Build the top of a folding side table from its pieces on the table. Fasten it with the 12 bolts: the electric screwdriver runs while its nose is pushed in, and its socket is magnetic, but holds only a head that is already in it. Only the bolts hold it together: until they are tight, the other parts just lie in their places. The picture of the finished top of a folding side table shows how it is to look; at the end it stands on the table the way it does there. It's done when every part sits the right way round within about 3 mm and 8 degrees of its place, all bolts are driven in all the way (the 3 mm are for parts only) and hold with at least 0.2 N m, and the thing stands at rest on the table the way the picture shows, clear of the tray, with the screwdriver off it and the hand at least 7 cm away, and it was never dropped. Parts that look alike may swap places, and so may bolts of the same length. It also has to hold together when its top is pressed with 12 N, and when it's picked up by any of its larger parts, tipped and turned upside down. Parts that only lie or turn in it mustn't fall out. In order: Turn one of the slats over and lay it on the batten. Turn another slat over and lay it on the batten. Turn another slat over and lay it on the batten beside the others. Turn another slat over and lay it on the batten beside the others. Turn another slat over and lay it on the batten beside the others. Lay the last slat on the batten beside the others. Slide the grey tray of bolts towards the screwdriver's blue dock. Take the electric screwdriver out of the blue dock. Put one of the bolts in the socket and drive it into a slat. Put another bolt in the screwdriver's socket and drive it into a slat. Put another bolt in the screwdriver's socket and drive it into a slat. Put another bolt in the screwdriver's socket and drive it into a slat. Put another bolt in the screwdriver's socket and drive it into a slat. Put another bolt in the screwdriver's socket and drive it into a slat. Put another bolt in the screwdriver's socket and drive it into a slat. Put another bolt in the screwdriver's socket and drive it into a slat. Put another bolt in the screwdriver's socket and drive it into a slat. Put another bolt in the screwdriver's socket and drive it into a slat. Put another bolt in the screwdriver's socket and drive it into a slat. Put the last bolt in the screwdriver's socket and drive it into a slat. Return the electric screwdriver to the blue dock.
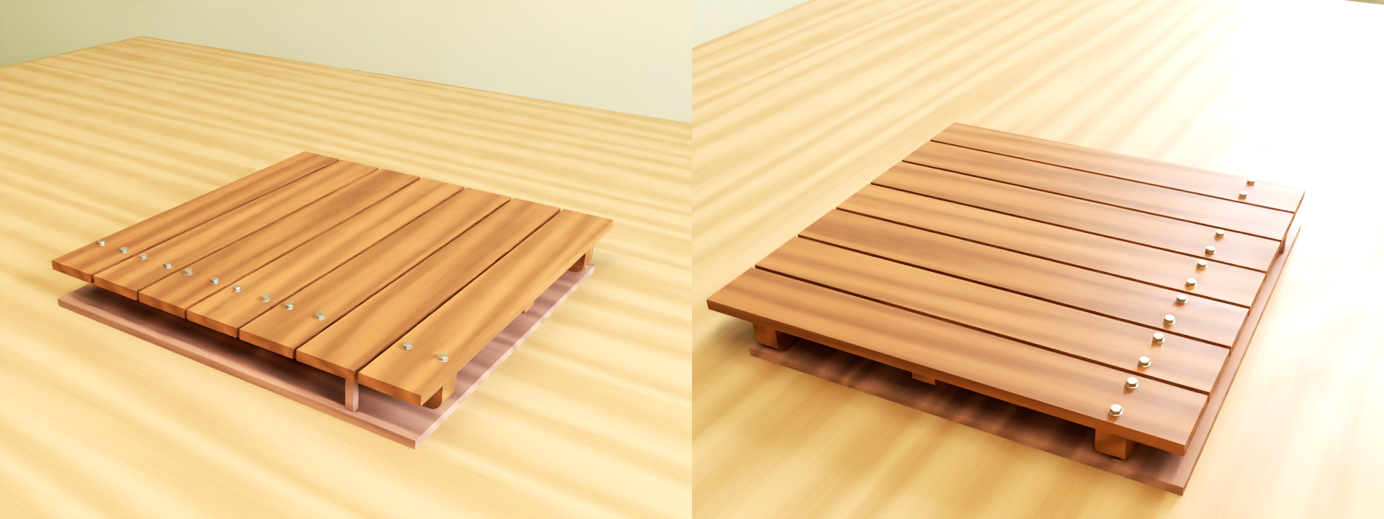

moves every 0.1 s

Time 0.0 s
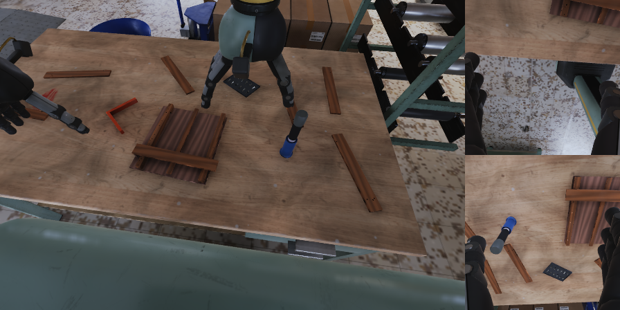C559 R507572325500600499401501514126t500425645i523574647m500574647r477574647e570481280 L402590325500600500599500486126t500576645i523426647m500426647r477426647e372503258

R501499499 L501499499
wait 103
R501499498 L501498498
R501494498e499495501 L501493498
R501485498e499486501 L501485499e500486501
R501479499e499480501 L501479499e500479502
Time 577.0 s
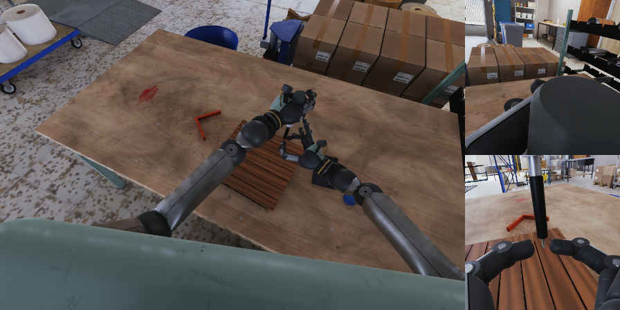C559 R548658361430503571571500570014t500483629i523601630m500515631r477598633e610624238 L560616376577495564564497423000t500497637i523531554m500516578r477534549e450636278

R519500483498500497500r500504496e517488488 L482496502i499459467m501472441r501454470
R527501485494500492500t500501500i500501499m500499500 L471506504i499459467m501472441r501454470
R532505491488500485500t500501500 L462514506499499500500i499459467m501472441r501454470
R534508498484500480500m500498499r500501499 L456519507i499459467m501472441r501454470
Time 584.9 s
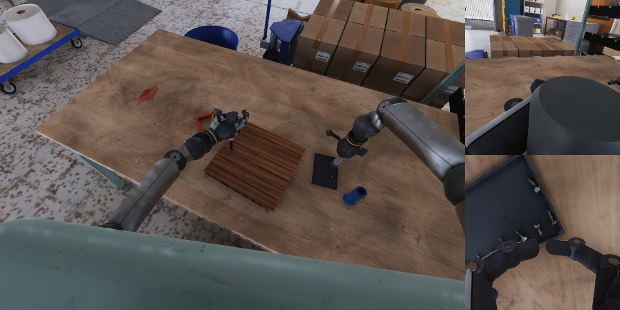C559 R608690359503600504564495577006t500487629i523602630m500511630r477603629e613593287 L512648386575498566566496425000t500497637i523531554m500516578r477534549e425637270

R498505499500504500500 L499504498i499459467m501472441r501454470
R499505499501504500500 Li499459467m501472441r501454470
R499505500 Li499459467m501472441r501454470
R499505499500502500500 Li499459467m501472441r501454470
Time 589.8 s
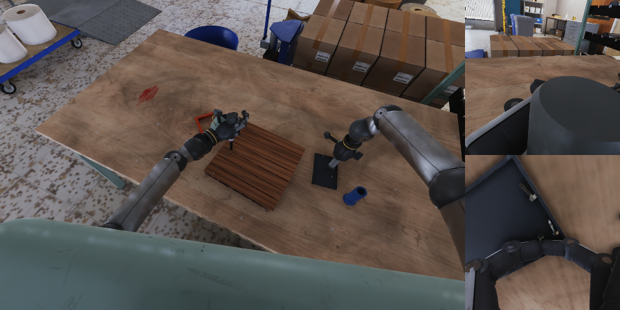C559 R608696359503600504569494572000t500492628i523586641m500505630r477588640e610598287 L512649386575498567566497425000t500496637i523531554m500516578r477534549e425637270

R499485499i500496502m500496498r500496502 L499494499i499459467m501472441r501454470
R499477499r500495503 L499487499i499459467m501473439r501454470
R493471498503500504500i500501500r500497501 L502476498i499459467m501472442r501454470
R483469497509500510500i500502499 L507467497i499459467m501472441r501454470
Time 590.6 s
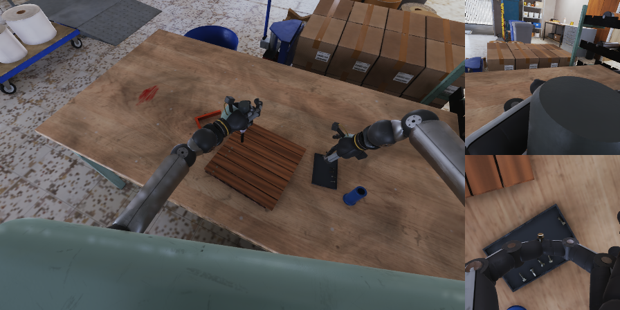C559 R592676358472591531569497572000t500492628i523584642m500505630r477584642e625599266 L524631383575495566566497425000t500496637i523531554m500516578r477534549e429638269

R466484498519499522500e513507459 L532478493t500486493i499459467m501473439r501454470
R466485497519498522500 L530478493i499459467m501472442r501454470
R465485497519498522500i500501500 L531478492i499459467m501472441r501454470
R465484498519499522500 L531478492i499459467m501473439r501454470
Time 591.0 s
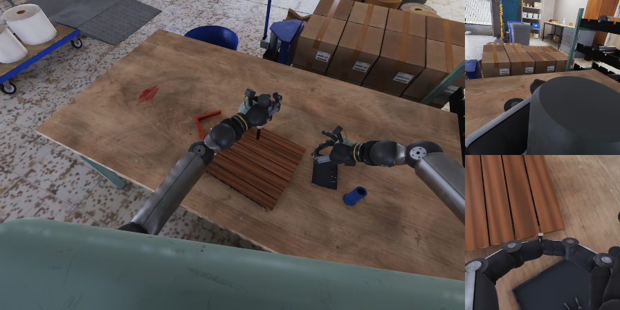C559 R577669358446567551568499573000t500492628i523585642m500505630r477584642e629602250 L538622380575495566566497425000t500496637i523531554m500516578r477534549e439638271

R466484499519499522500 L531478492i499459467m501472442r501454470e521499507
R466485499519499522500 L529479493i499459467m501472441r501454470
R466486499519499522500 L527481493i499459467m501473439r501454470
R466486498519499521500 L525483493i499459467m501472442r501454470
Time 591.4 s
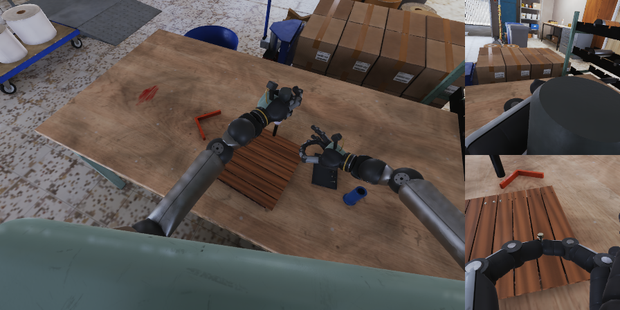C559 R562662358429531563567500574000t500492628i523585642m500505630r477584642e623611240 L551614378575496566566497425000t500496637i523531554m500516578r477534549e448637273

R468487499517500519500i500500499 L521485494i499459467m501472441r501454470
R470490501514500516500 L518487494i499459467m501473439r501454470
R473494505510499511500 L513493495i499459467m501472442r501454470
R478498510505500505500 L507499497i499459467m501472441r501454470
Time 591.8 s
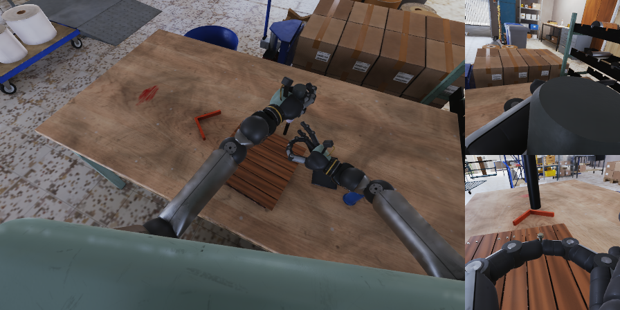C559 R550657360425504566566500575000t500492628i523585641m500505630r477584642e613621239 L559610376575496566566497425000t500496637i523531554m500516578r477534549e455636274

R485500510502500502500 L503503498500500501500i499459467m501473439r501454470
R490500507i500500501 L501503498i499459467m501472442r501454470
R495499503 L500502498i499459467m501472441r501454470
Li499459467m501473439r501454470
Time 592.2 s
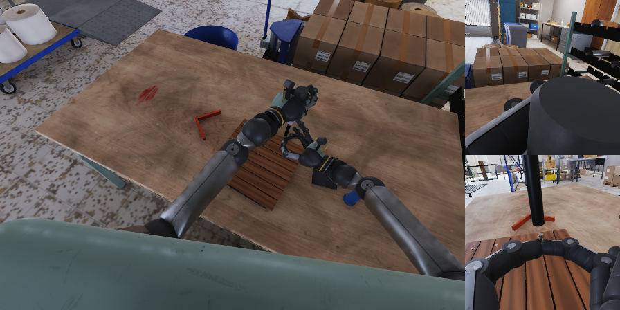C559 R547658362425503566566500575000t500492628i523586641m500505630r477584642e610623243 L560612375575496566566498425000t500496637i523531554m500516578r477534549e456636273

Rm500497499 Li499459467m501472442r501454470
Li499459467m501472441r501454470
Ri500500499 Li499459467m501473439r501454470
Li499459467m501472442r501454470
Rt500503498 Li499459467m501472441r501454470
Li499459467m501473439r501454470
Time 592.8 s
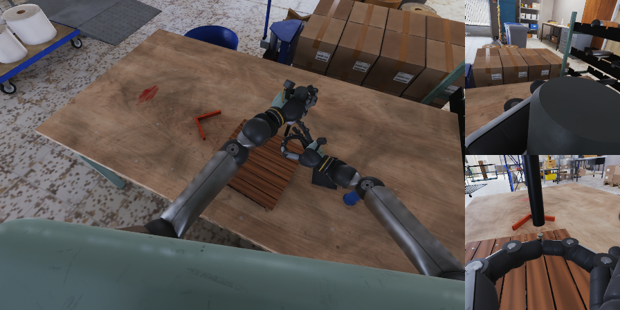C559 R547658362425503566566500575000t500492628i523585641m500505630r477584642e610623243 L560612375575496566566497425000t500496637i523531554m500516578r477534549e456636273

Li499459467m501472442r501454470
Ri500500501 Li499459467m501472441r501454470
Li499459467m501473439r501454470
Li499459467m501472442r501454470
Li499459467m501472441r501454470
Lt500486494i499459467m501473439r501454470
Ri500501499 Li499459467m501472442r501454470
Li499459467m501472441r501454470
Ri500500499 Lt500488494i499459467m501473439r501454470
Ri500499500 Li499459467m501472442r501454470
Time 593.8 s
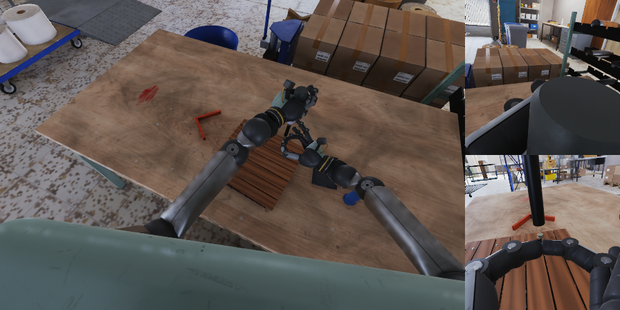C559 R547658362425503566566500575000t500492628i523586641m500505630r477584642e610623243 L560612375575496566566498425000t500497638i523531554m500516578r477534549e456636273

Lt500494496i499459467m501472441r501454470
L497501500500497500500i499459467m501473439r501454470
L496504502500493500500t500493496i499459467m501472442r501454470
L495506502499491500500i499459467m501471442r501454470
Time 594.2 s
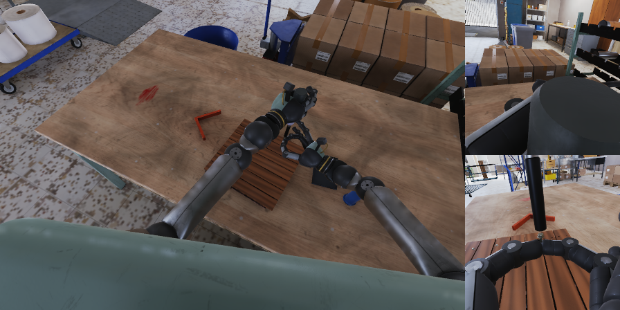C559 R547658362425503566566500575000t500492628i523585641m500505630r477584642e610623243 L559614376570495571571498430000t500498637i523531554m500516578r477534549e457637271

L495504502499491500500i499459467m501472441r501454470
L496504501499493501500i499459467m501473439r501454470
L497504500t500491496i499459467m501471442r501454470
L499503498i499459467m501472442r501454470
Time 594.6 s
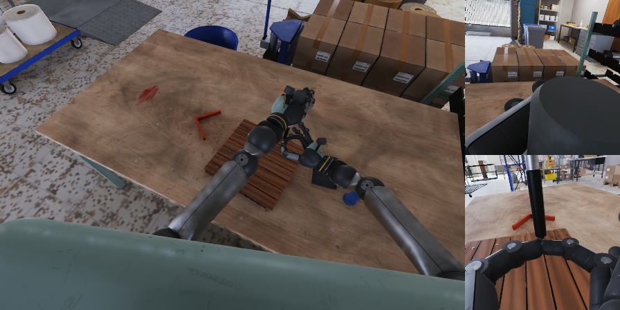C559 R547658362425503566566500575000t500492628i523585641m500505630r477584642e610623243 L557615377564496576576497435000t500498637i523531554m500517578r477534549e460637267

L500501497500500500500t500490496i499459467m501474440r501454470
L500499498i499459467m501473442r501454470
L500499500t500489495i499459467m501474440r501454470
Rm500496498 L499499501i499459467m501473442r501454470
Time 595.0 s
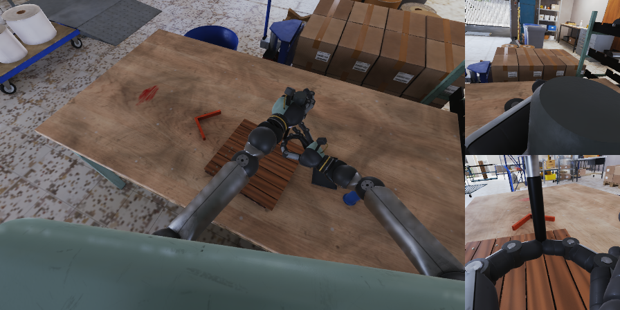C559 R547658362425503566566500575000t500492628i523585641m500506631r477584642e610623243 L558616377565496576576498435000t500498637i523531554m500516578r477534549e460637267

Rt500504497i500497502m500495498r500498501 L496498501t500488494i499459467m501474440r501454470
Ri500495503r500496502 Li499459467m501473442r501454470
Ri500495503r500495503 L498498498t500487494i499459467m501474440r501454470
Ri500496502r500496502 L500498497t500487494i499459467m501473442r501454470
